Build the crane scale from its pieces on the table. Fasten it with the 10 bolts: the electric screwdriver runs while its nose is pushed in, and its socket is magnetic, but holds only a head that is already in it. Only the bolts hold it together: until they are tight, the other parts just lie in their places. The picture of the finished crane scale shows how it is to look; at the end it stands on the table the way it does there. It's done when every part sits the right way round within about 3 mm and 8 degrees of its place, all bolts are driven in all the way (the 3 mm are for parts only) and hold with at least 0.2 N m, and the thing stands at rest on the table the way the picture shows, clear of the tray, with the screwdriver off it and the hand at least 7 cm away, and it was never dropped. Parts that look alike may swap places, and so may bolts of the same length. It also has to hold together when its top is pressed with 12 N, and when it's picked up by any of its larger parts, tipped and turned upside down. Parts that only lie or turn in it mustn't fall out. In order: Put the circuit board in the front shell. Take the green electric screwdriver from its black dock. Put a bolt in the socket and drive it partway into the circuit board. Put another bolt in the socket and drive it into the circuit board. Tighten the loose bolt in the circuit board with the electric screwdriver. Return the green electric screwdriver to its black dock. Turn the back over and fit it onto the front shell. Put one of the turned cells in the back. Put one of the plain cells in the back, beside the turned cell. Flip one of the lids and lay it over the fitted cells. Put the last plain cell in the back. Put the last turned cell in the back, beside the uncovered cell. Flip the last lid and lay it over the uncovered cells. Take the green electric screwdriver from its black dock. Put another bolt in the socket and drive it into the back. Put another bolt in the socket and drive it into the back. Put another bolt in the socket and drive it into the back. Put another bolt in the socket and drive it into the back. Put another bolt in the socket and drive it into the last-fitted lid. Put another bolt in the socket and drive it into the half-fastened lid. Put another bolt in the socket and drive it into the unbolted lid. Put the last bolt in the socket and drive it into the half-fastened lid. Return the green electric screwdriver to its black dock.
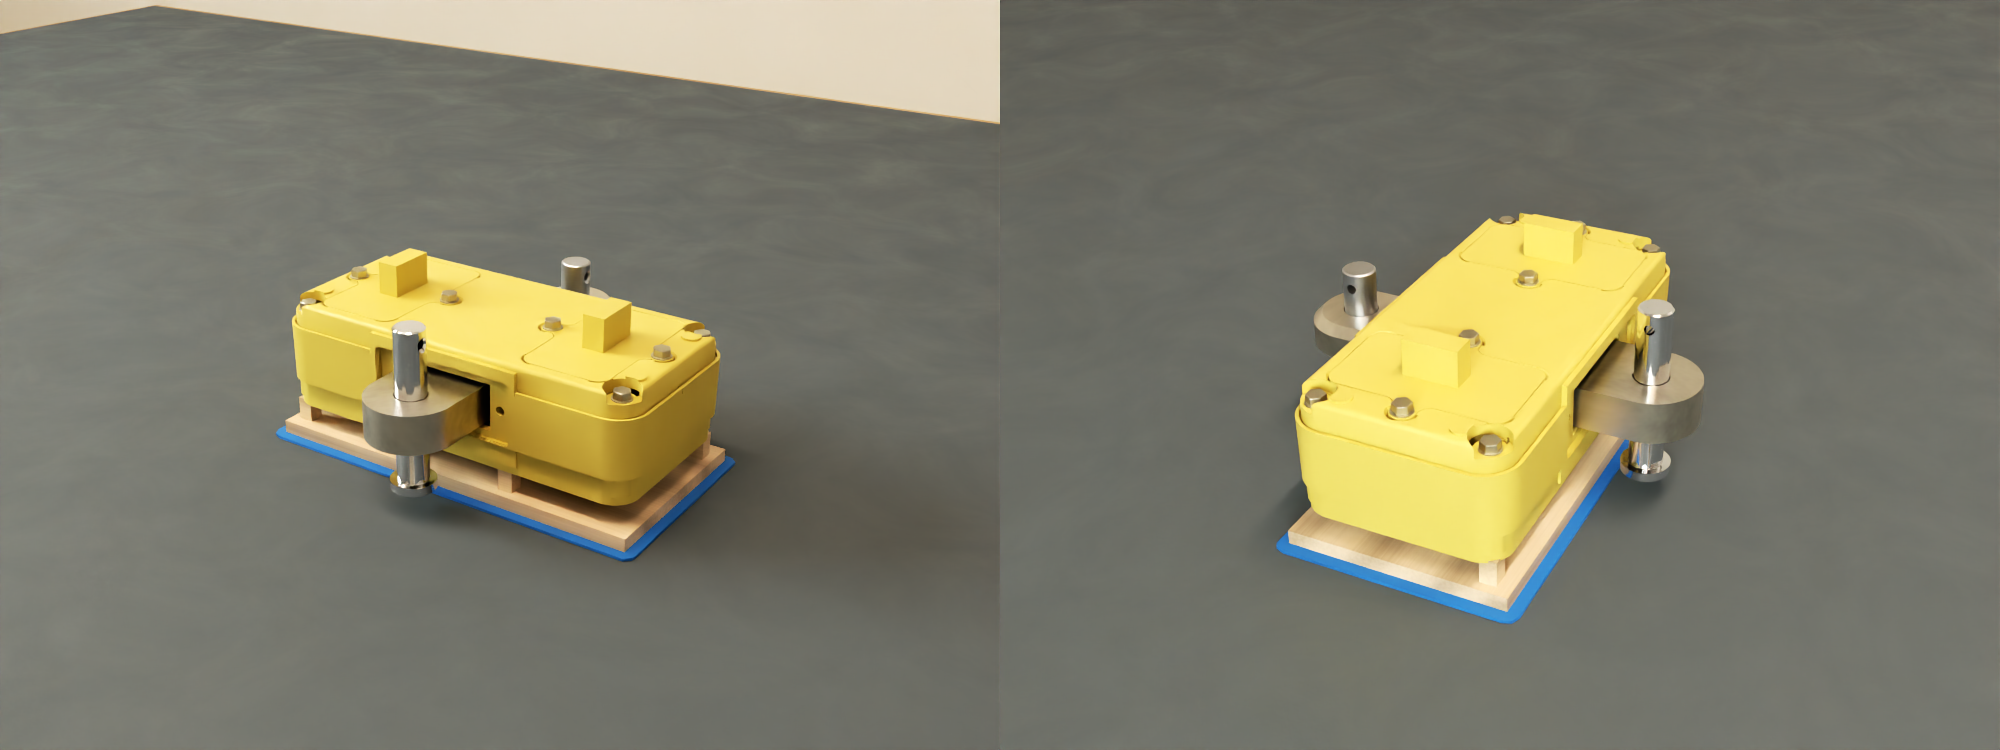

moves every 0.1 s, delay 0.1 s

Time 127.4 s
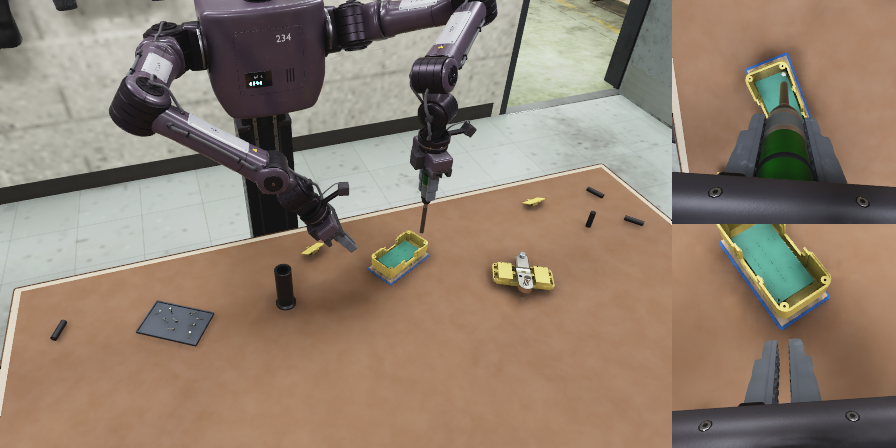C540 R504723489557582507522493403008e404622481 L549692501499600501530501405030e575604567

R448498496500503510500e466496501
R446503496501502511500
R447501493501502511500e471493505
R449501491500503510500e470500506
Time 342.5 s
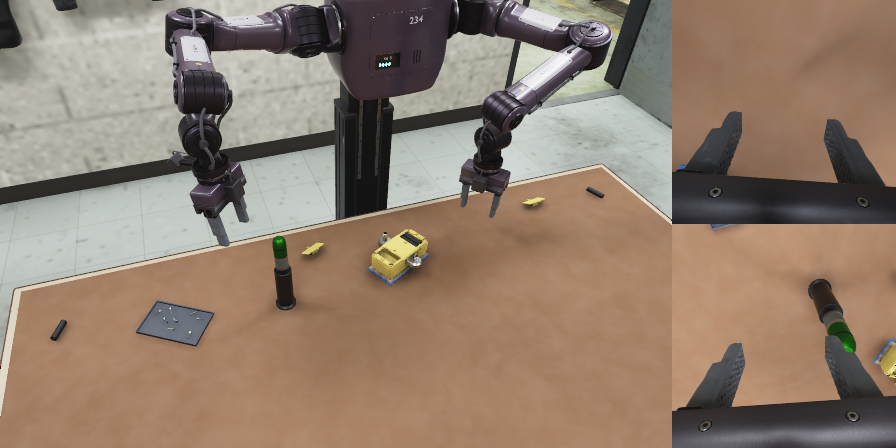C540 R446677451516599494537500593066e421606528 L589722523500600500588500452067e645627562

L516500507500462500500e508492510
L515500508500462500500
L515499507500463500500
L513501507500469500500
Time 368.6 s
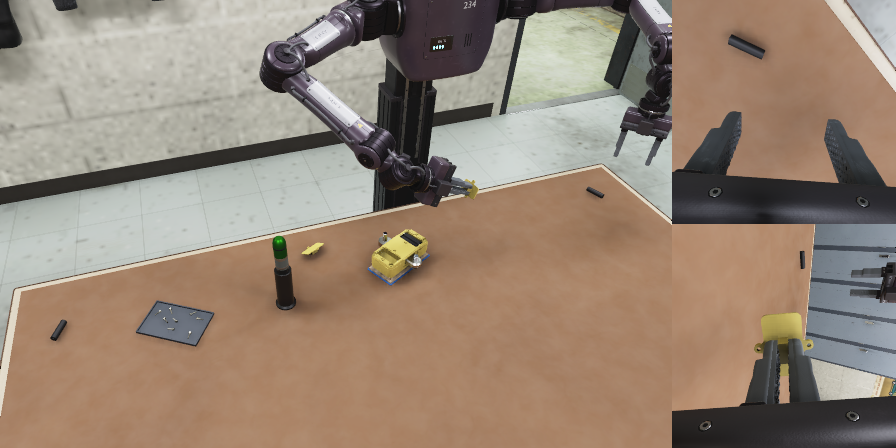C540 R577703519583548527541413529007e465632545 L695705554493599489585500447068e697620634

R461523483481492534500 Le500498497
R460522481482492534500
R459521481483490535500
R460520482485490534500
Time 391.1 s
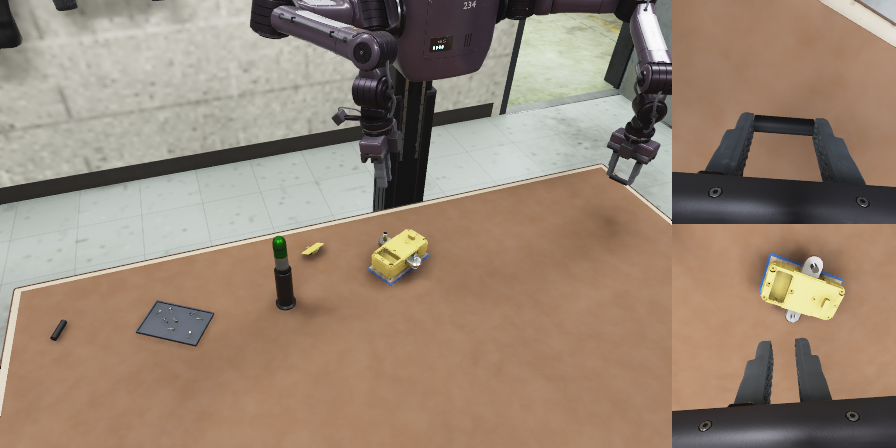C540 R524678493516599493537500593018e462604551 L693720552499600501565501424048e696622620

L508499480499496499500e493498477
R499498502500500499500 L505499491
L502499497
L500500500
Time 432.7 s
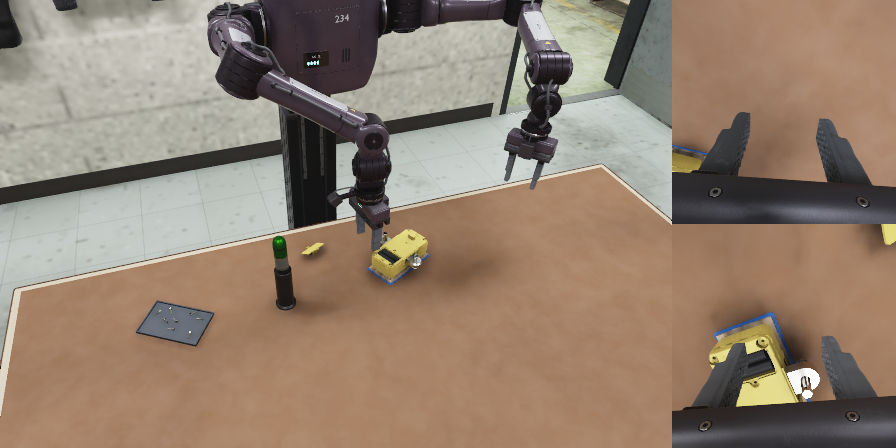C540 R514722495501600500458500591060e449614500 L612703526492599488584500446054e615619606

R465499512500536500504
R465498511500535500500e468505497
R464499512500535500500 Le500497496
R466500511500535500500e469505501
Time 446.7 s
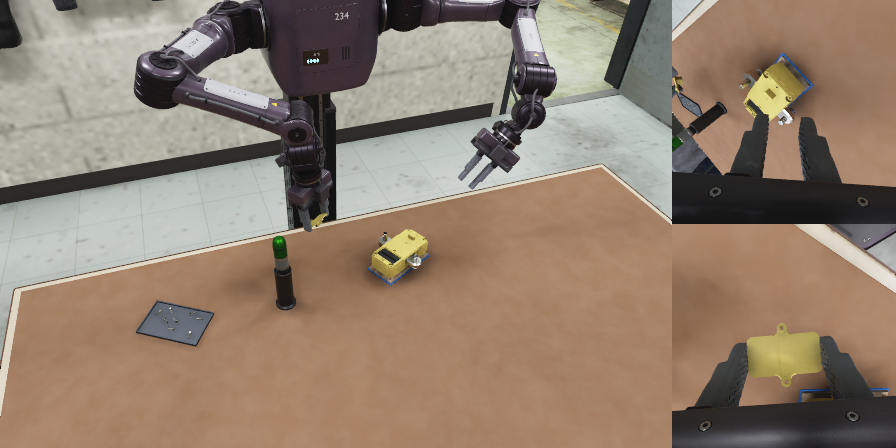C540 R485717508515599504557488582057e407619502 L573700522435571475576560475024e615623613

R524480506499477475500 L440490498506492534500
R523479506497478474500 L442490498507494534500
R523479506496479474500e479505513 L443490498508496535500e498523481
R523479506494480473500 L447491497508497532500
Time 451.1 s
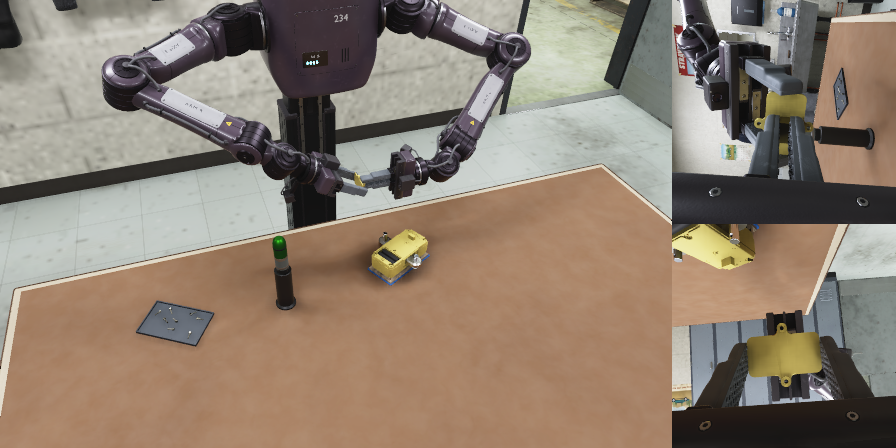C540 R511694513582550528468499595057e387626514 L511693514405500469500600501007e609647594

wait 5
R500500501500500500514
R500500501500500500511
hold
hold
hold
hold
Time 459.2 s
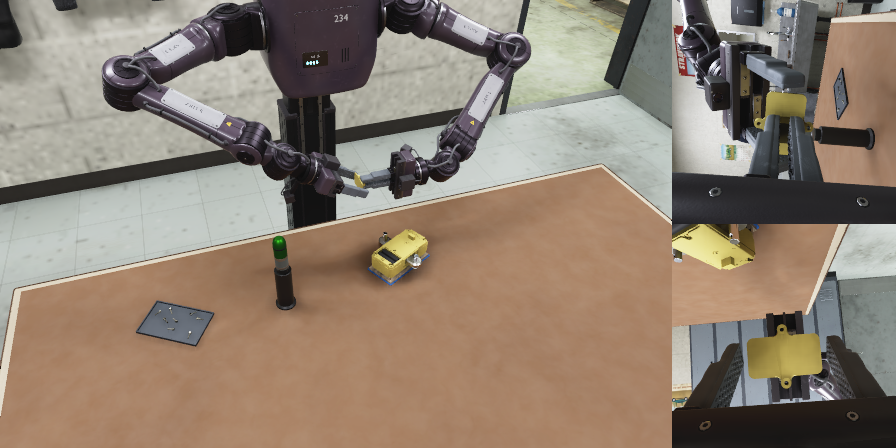C540 R511694513582550528468499595068e387626514 L511692514405500469500600500007e609646594

R484489496
R476486492500502502500
R471486487500503505500
R465487481501506510500
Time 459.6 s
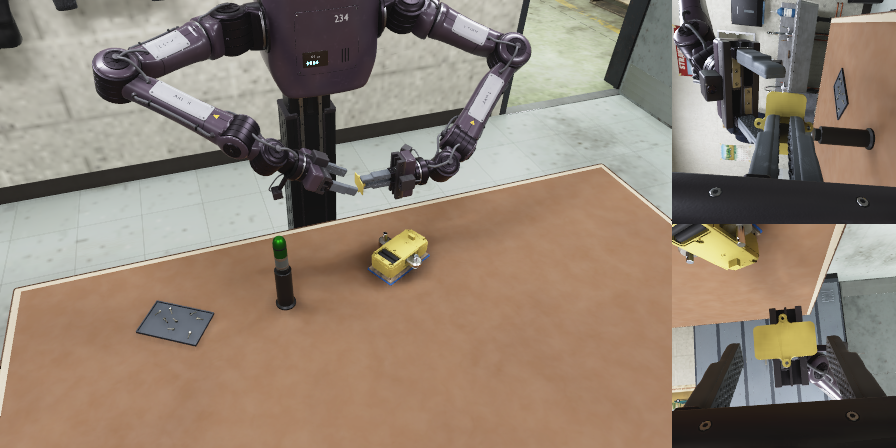C540 R503689510582551527470499595068e381624518 L511692514405500469500600500007e609646594

R460489475502509515500
R457490472502511518500
R455490472501512519500e491487512
R454489472501513519500
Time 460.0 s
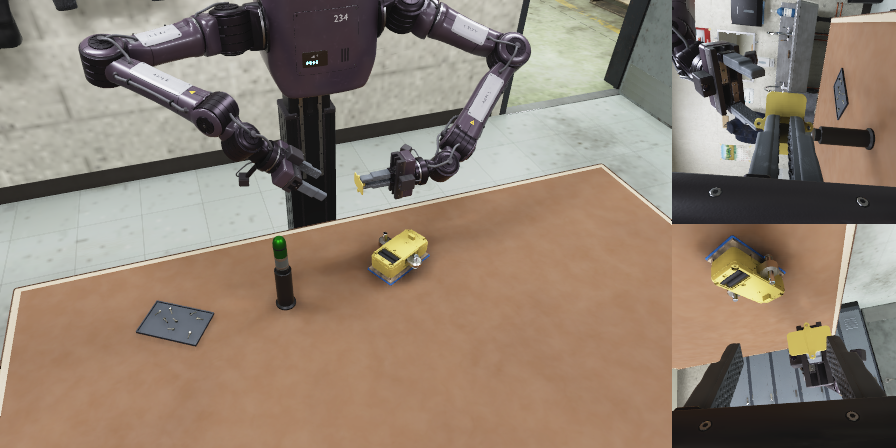C540 R486685499571568517485491598068e374620527 L511692514405500469500600500007e609646594

R454489472501513518500
R455489472500514518500
R456487471499515518500
R455486470499515517500
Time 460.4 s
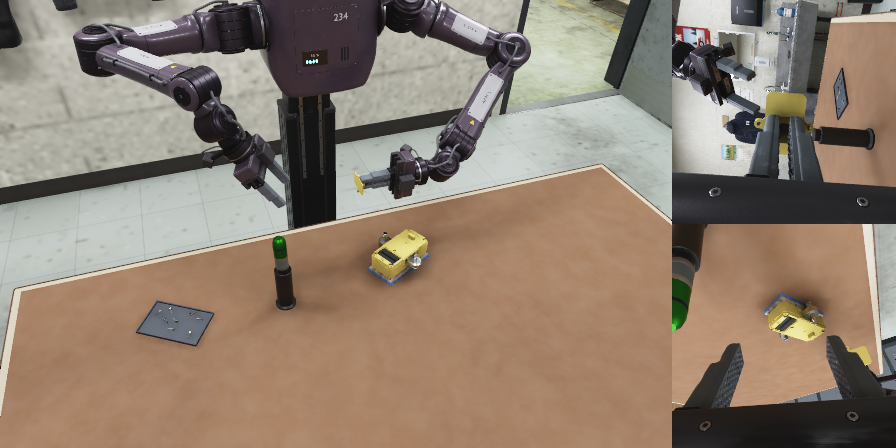C540 R466680486553585504508490599068e371616531 L511692514405500469500600500007e609646593

R454486471499514517500
R458488474498513516500e506488493
R464489478498512513500
R474492484499509510500
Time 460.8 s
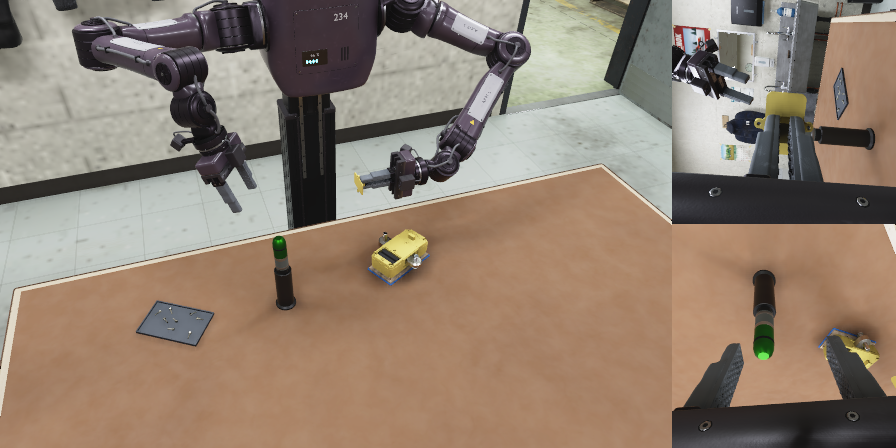C540 R447674474532594493530496595068e372612530 L511692514405500469500600500007e609646593

R484495491499505507500
R493498496e504494497
hold
R500498501
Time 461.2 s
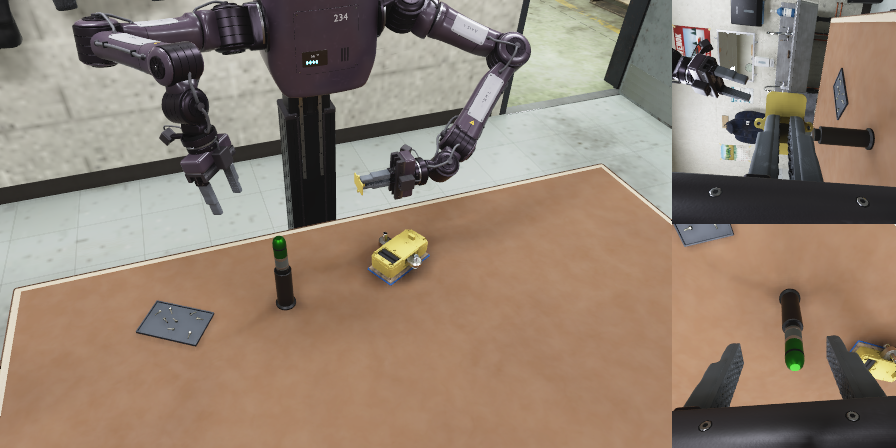C540 R441673470524597491537500593068e373610529 L511693514405500469500600501007e609646593

hold
hold
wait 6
L501499501
L510500504499500500500
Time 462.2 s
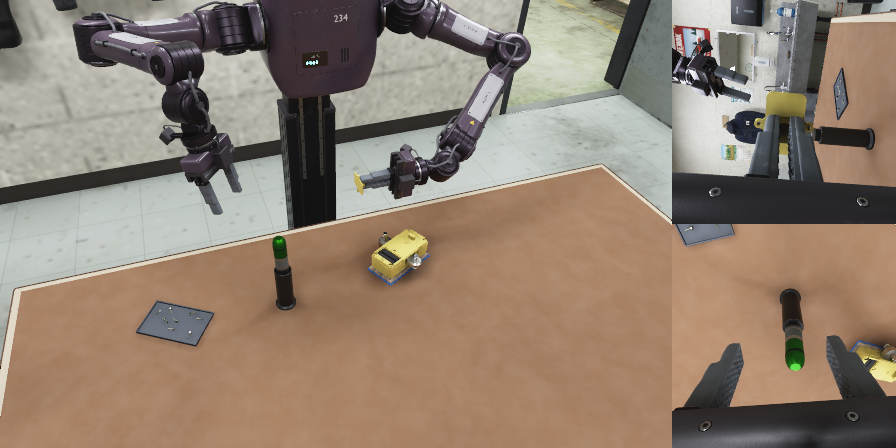C540 R441673470524597491537500593068e373610529 L511692514405500469500600500007e609646594

L520500506498500499500
L520502506492501495500
L515503503484502490500
L508504499477503485500
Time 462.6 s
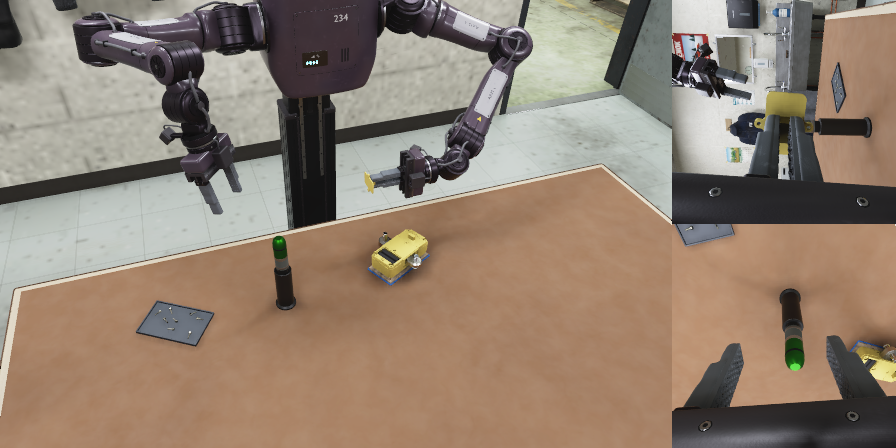C540 R441672470524597490537500593068e373610529 L518693515405502470505599491007e611644597

L503505496471504482500e501487489
L500507495468505480500
L500507495468506479500
L500507496468507480500
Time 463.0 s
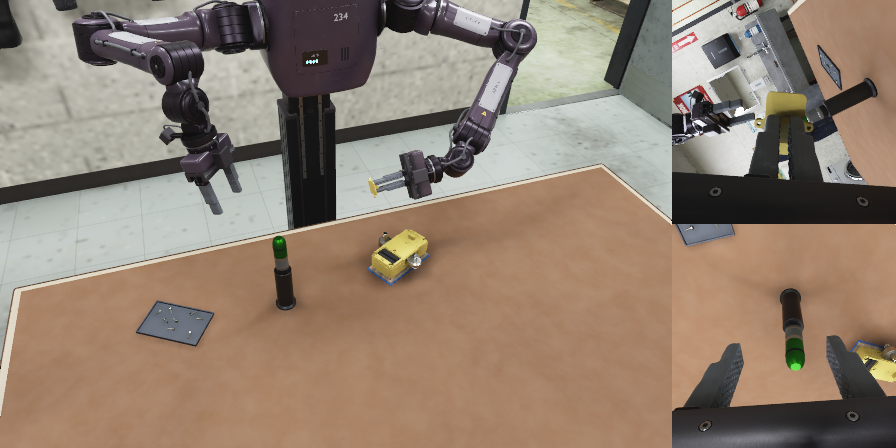C540 R441673470524597491537500593068e373609529 L519696513405516472529581449007e612639594

L501506496468508480500
L501506495469510480500e500487486
L501506494469511480500
L501506495469513480500
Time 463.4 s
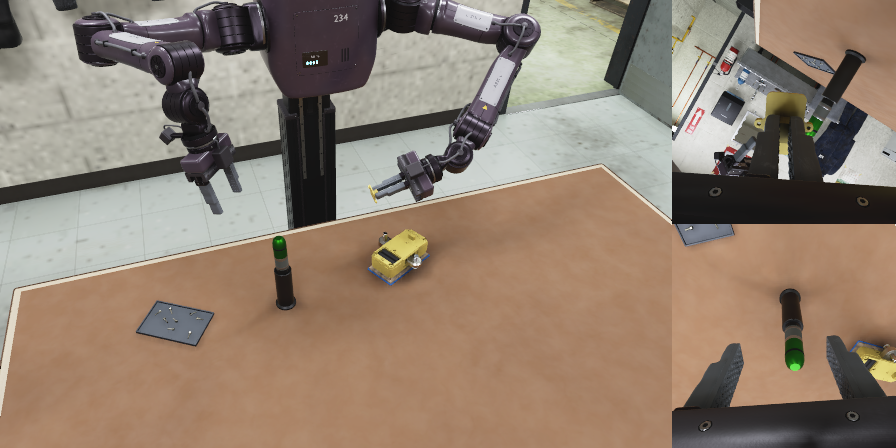C540 R441673470524597490537500593068e373610529 L520699511409531473537537415007e612634590

L501505496470514481500
L502506495470515481500e496486485
L502506495470516481500
L502506495471518481500
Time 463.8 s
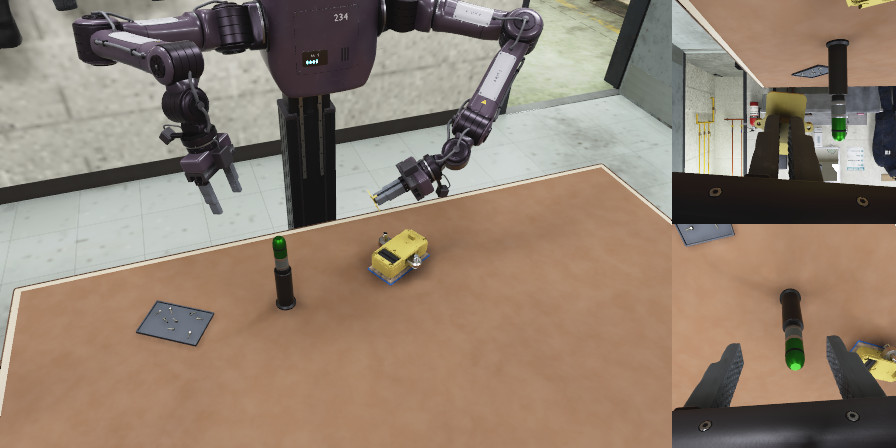C540 R441672470524597490537500593068e373609529 L520702508414545475520485403007e611628584

L502506495473519481500
R500499501 L502505494473520482500e493484481
Re502503497 L502505495474521482500e493489484
L502505496474523482500
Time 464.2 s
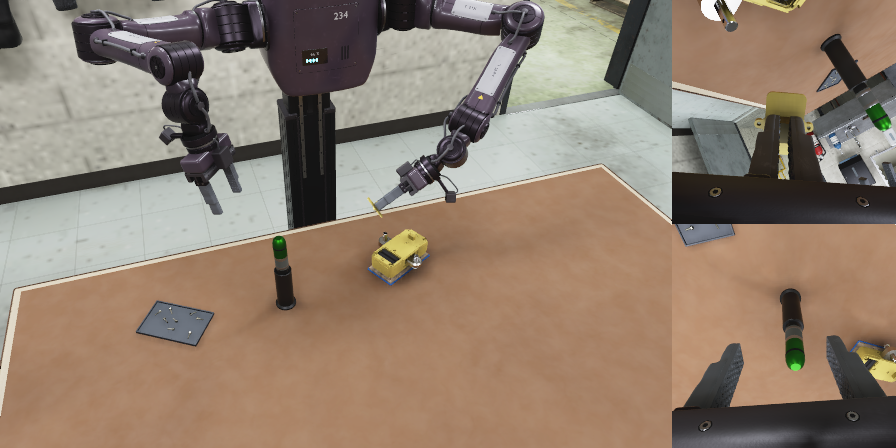C540 R441673470524597490537500593068e373609529 L521705505422558478483446418007e609622578

L502506496475524483500e493493485
L502506495476525483500e492494485
Re502499498 L501506496477525483500
L501505496478526483500e490491483
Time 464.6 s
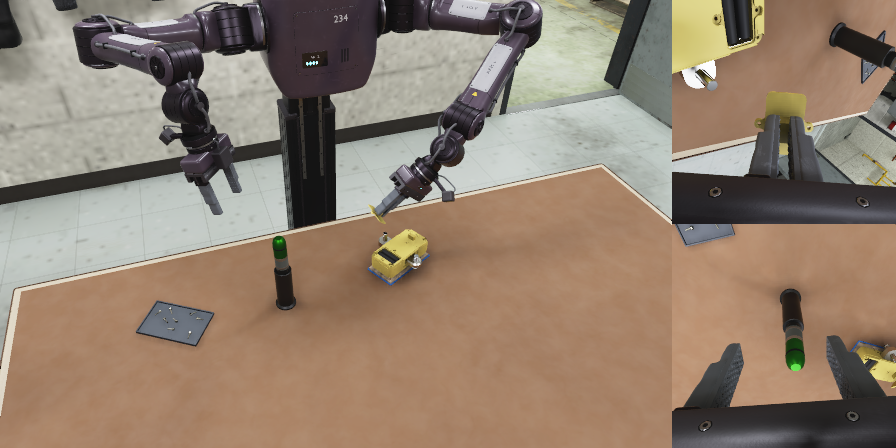C540 R441673470524597491537500593068e373611529 L522708503431570482442431456007e606618572

L502504495479528484500
L503507496481529484500e488494483
L503506495481530485500e488496484
L503506496482530485500
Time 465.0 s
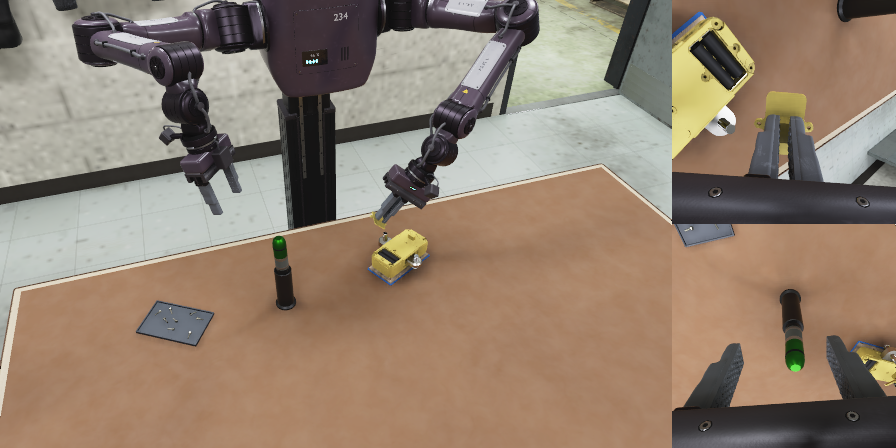C540 R441673470524597491537500593068e373610529 L523711500442580486418443507007e601614564

L503505496483531485500e485493483
L503506496485532485500
L503505495486533486500e483494483
L503504496487533487500e483495483
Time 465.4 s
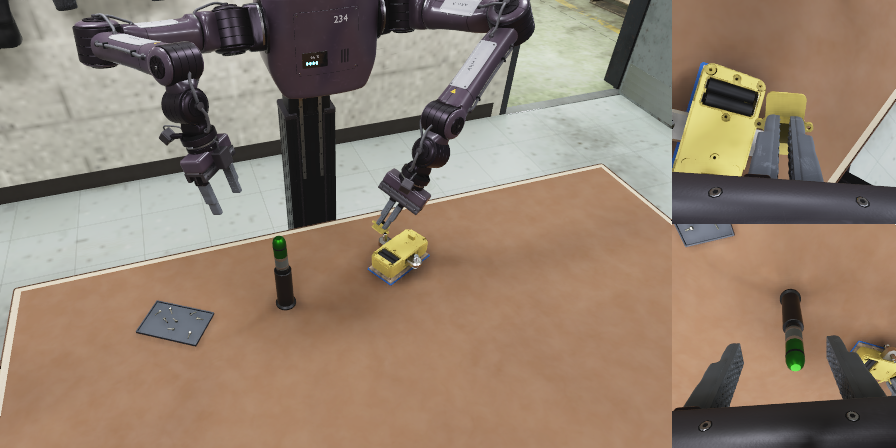C540 R441673470524597490537500593068e373611529 L524714498455589490425469558007e595611558

L503505496488534487500e483496484
L503505496489535487500e480496483
L504505496491535487500e480498484
L504503495492535488500
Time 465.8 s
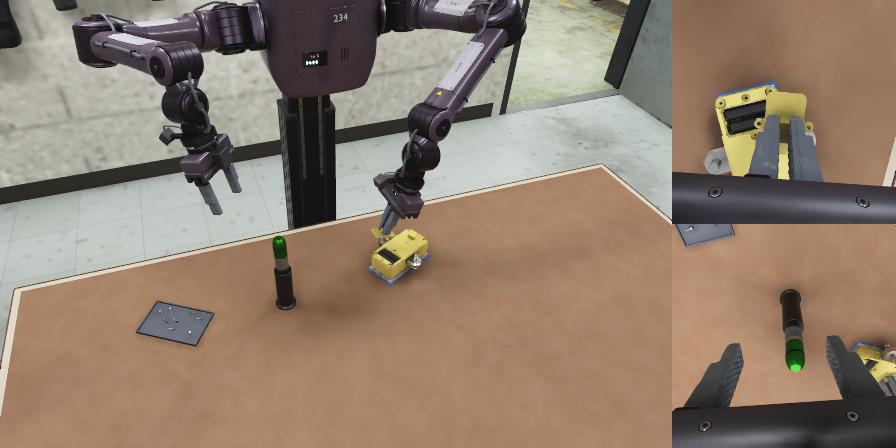C540 R441673470524597491537500593068e373610529 L525716495469595494462493592007e588609551

L503504495493536489500e477498485
L503504496495536489500e478501486
L504505497496536489500
L504504496497536490500
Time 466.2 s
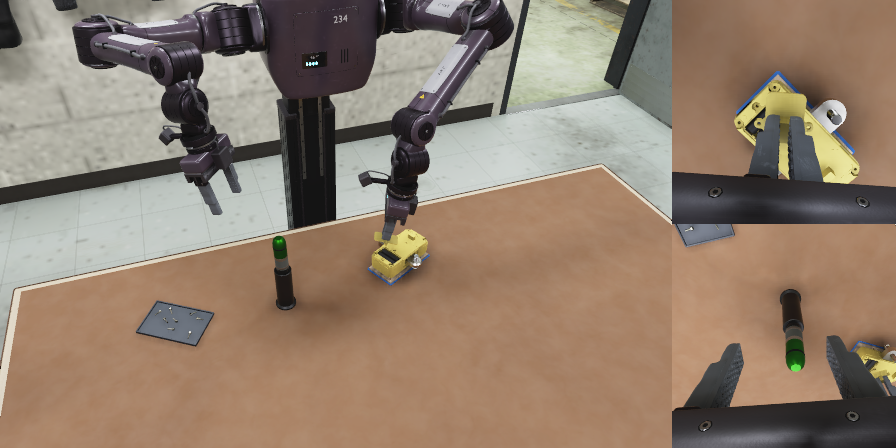C540 R441673470524597491537500593068e373611529 L526718493483599498516504599007e579607545

L503504496498536490500
L503503497499531492500
L503502497499525493500
L502502498499517495500
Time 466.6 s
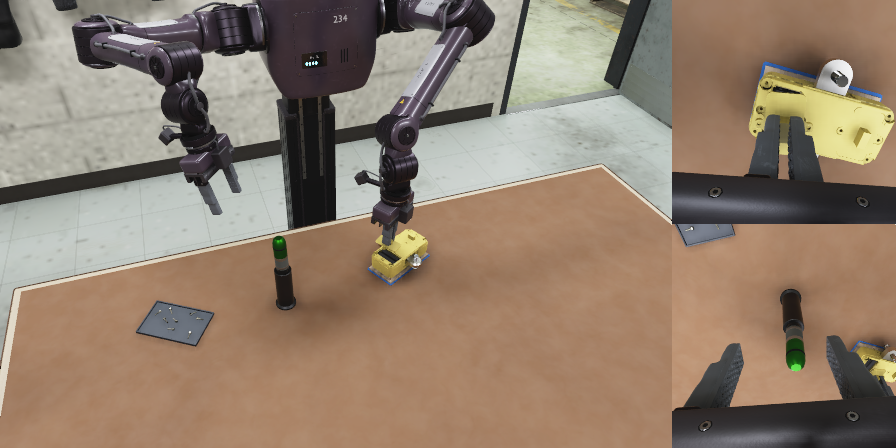C540 R440673470524597491537500593068e373610529 L528720491496600501562501579007e566603540

L501501499499510497500
L501499500500505499500
L501499501
hold
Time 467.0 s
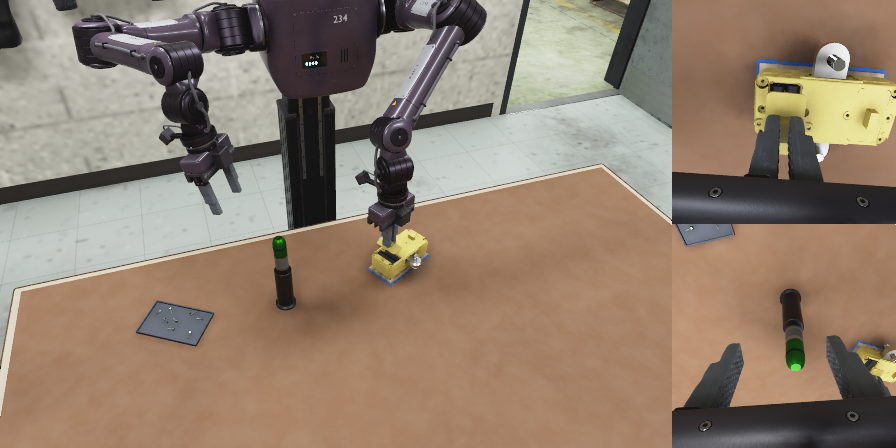C540 R441673470524597491537500593068e373610529 L528720490501600501572499569007e561602538

hold
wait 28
L500503501
L500507501
L500510501499499500500
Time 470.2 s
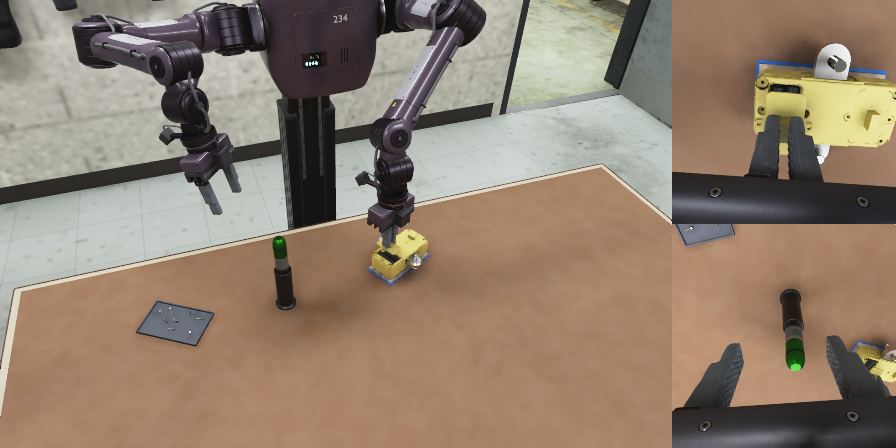C540 R441673470524597491537500593068e373610529 L528722490500600501572499569007e561602538

L500512501
L501511501
L501507501
L501505502
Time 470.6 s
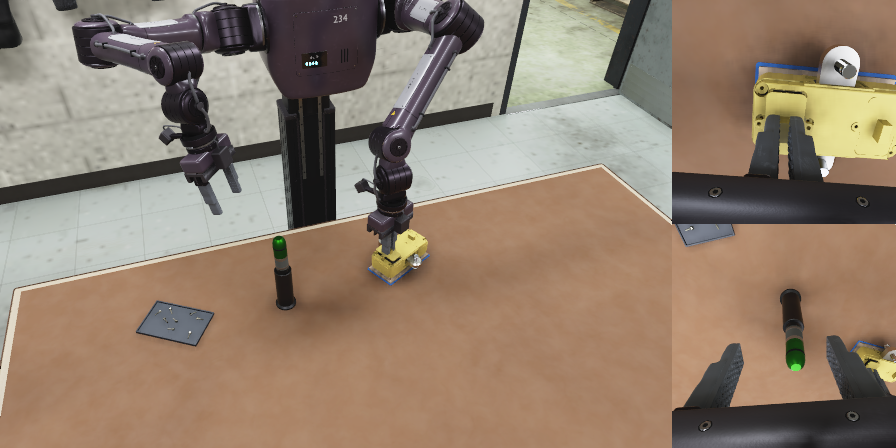C540 R441673470524597491537500593068e373610529 L528727490501600500571499570007e561606537

L501504501
L500502501
hold
hold
hold
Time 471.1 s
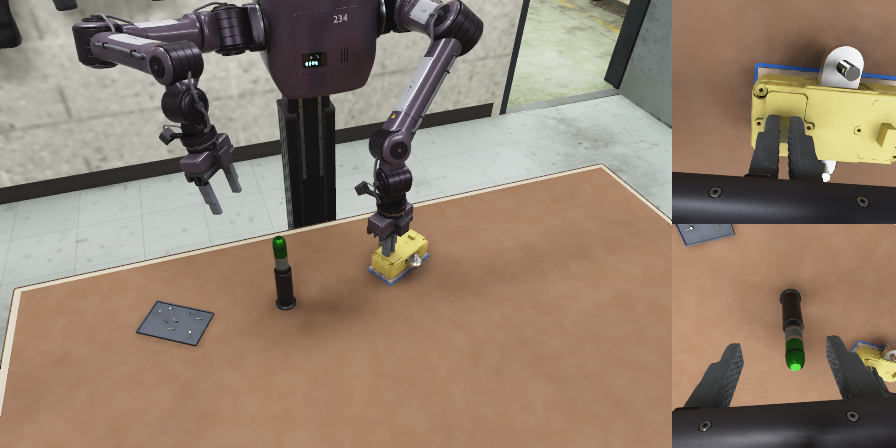C540 R441673470524597491537500593068e373610529 L528728490501600500571500570007e560607537

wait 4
L501501501
L502501501501500501500
hold
L503501501
hold
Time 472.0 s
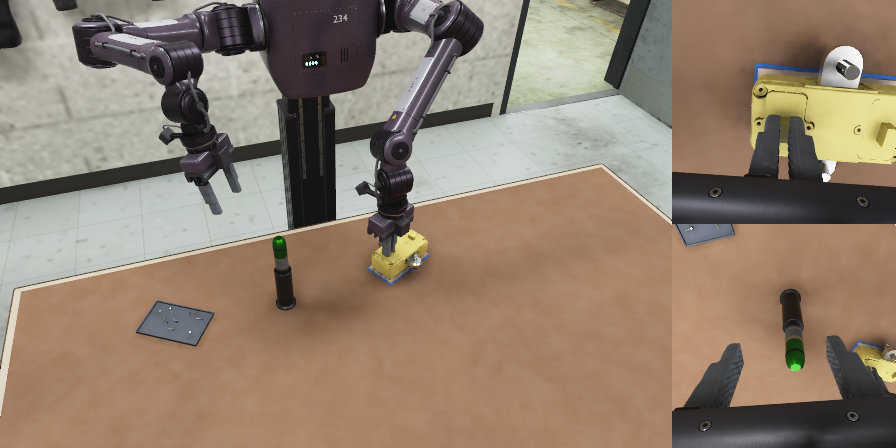C540 R440673470524597490537500593068e373610529 L528728490500600501572500570007e561608537

hold
L501500500
L500500501
L500500501
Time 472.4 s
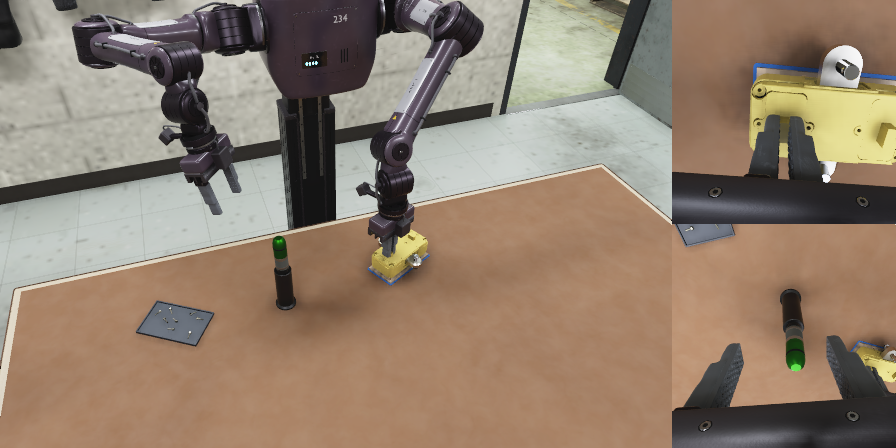C540 R440673470524597491537500593068e373610529 L528729490500600501572499570007e560608537

L500501501
L500501501
L500502502
hold
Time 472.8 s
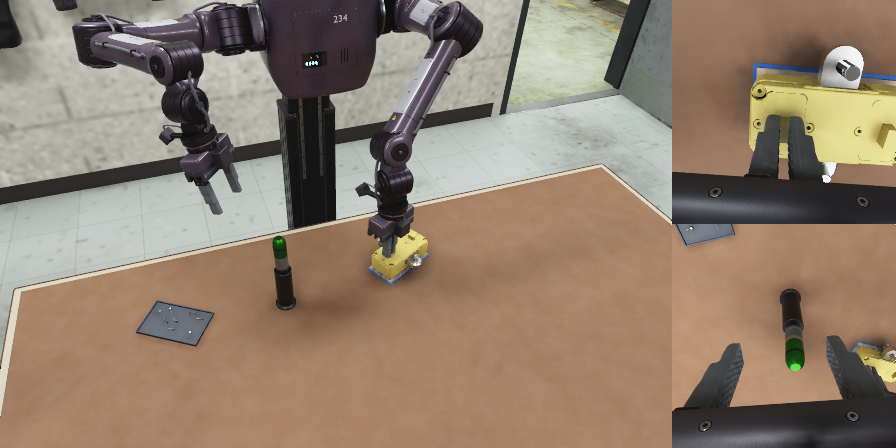C540 R441673470524597490537500593068e373610529 L528729490500600501571499570007e560608536

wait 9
L500501502
L500500502500500501514
L500500502500500501511
hold
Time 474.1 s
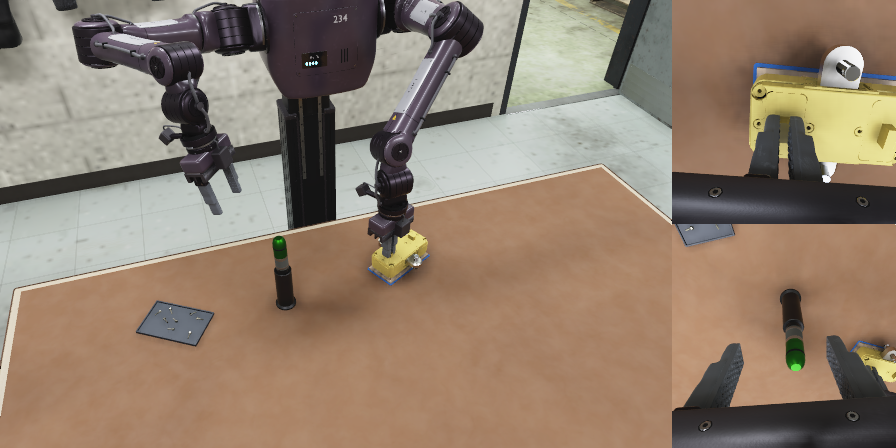C540 R441673470524597491537500593068e373610529 L528729490500600501571500570007e560608536

hold
hold
hold
hold
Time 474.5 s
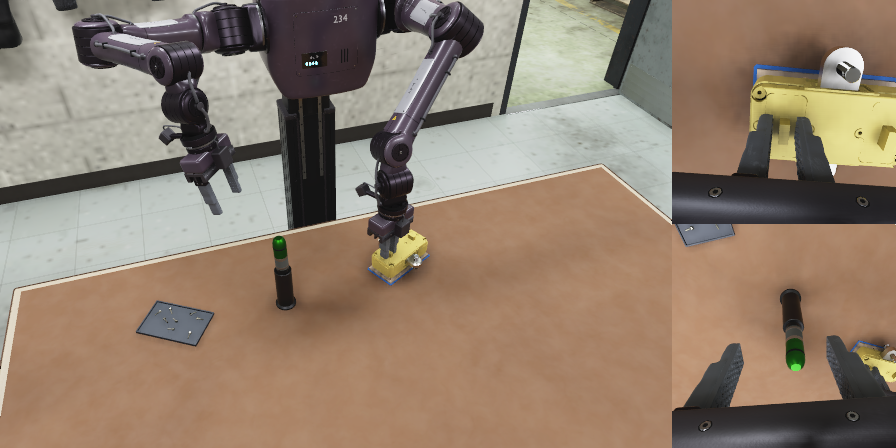C540 R441673470524597491537500593068e373610529 L528729490499600501571500570018e561608537

hold
hold
L501499501
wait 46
R500500501 L501498501
R497505500500501501500 L501492501
R492512499501501502500 L500483502
R487522497501500502500 L499472502
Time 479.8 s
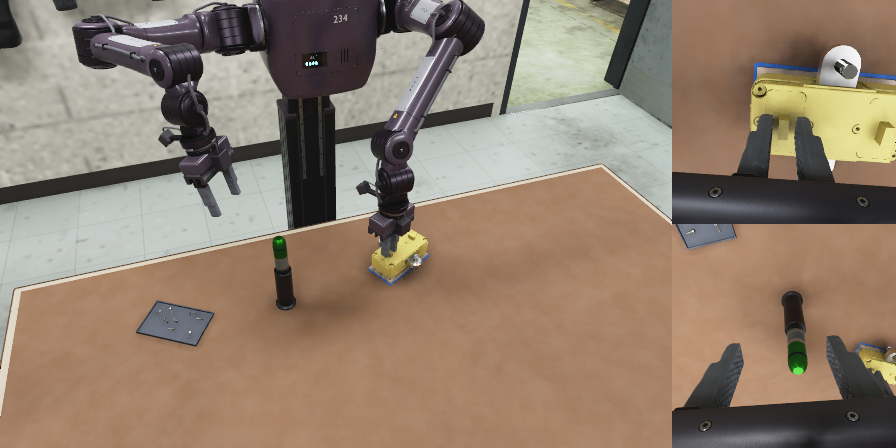C540 R439674470523597491537500593068e373611529 L528727490499600501571500570018e561607537

R482530496501500503500e501503498 L498463500
R478536495501500504500 L495454499
R478539494501500505500 L492449499
R479539495501500505500 L492448500500499500500
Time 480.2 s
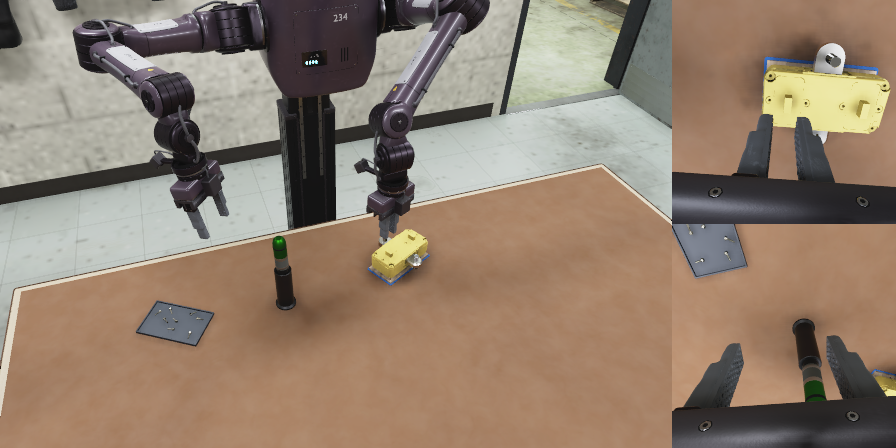C540 R431689467518598493537500593068e372613529 L526709489499600500571500570018e562596540

R483533496501500504500 L493452499501496500504
R488522498 L494461499501490500500
R494512500500500501500 L494471499500482500510
R498505501500500501500 L494482500500474500500
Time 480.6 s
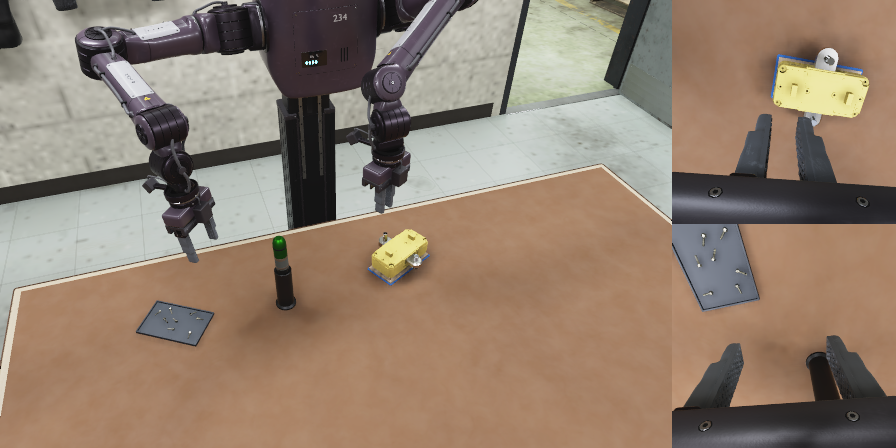C540 R424702465514599495537500593068e373615527 L523690488499600501563500578027e562586545

R500500501 L494491500501467500507
L494498500501463500500
L494500499500462499507
L494500499500461499500
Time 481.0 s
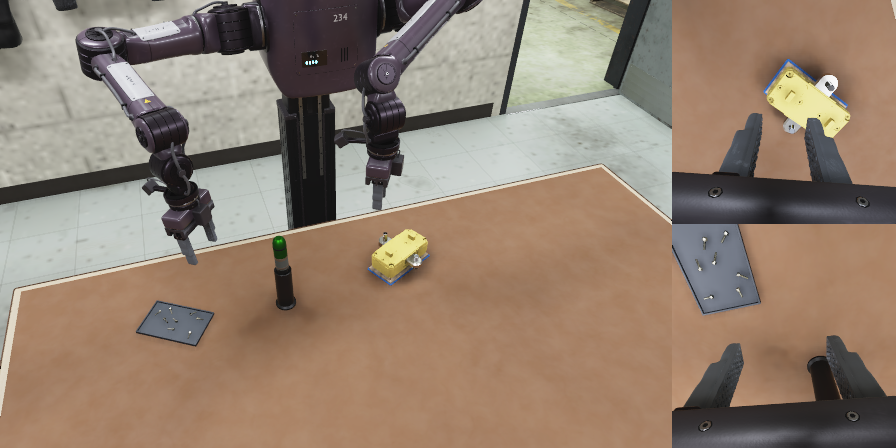C540 R424703465513599495537500593068e373616527 L520687487500600501517499599041e562587544

L494499499500461500505
L494499500500461500500
L495499500500461500504
L495499500500461500500
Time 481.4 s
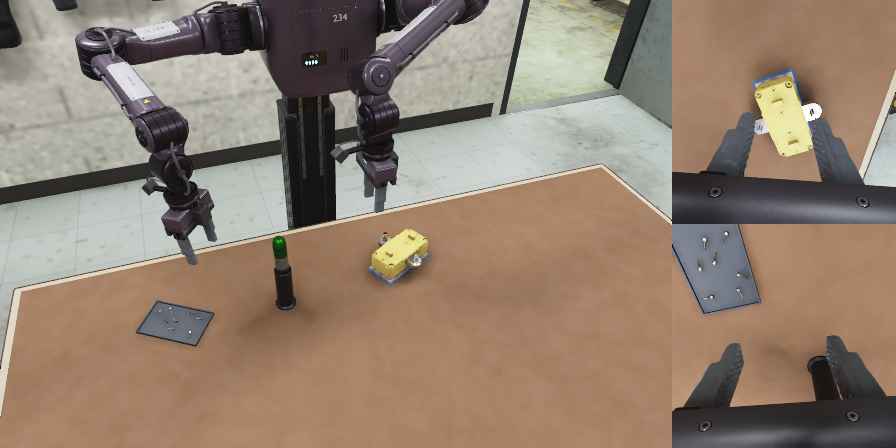C540 R424703465513599495537500593068e373616527 L517687486500600501458499591051e562592542

L495499500500461500500e495507496
L494500500500461500500e492502497
L494499500500461500500
L494498500500461500500e492502497
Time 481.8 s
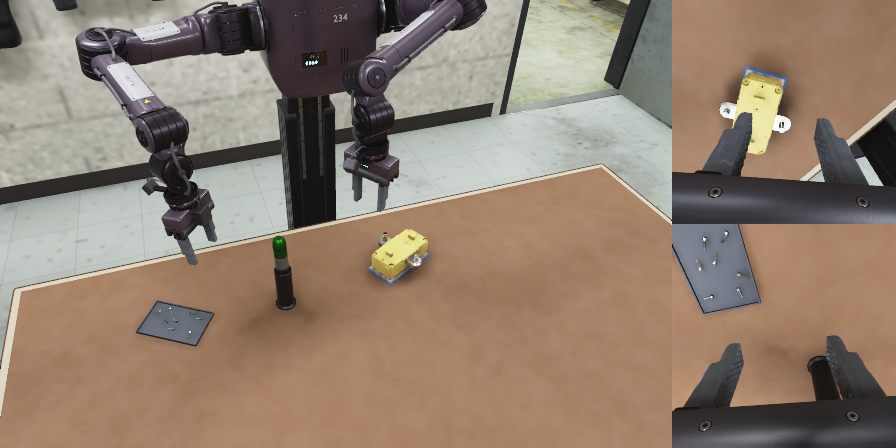C540 R424703465513599495537500593068e373616527 L514687486499600501414499552051e561595540

L495499500500461500504
L495499499500461500500e490500497
L495500499500461500500
L495499499500461499500e489499497
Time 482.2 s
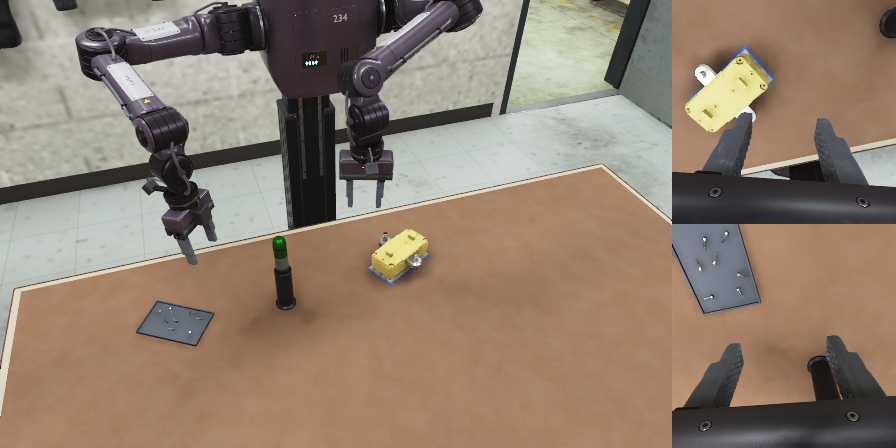C540 R424702465513599495537500593068e373616527 L512687485499600501400499495051e559596539

L495500500500461500500
L494499500500461500497e491501498
L495499500500461500500
L495498500500461500500e490500498
